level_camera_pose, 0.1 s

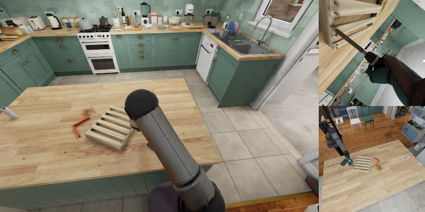R -149 619 655, 39 13 91, -92 14 37, 0, tips 35 64 102, 20 38 67, 5 37 68, -10 33 63, -22 32 60. Base. Camera 807, 0 71 71, 100 0 0
R463655414539513591408514537000t500500500i500500500m500500500r500500500l500500500 B500500500

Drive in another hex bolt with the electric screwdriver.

R463656414539512591408513537000t500501500i501509491m500508490r498510491l499510487
